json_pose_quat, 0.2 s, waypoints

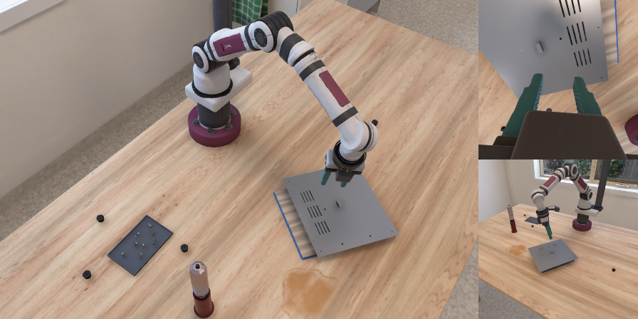R 447 -57 149, -15 21 -97, -85 -53 2, 38. Camera 638 -694 986, -39 50 -77, 78 62 1
{"arm": {"position": [0.447, -0.057, 0.149], "rotation": [0.056, -0.866, 0.482, 0.117], "gripper": 0.038}}

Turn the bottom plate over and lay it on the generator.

{"arm": {"position": [0.460, -0.046, 0.155], "rotation": [0.028, -0.917, 0.394, 0.058]}}
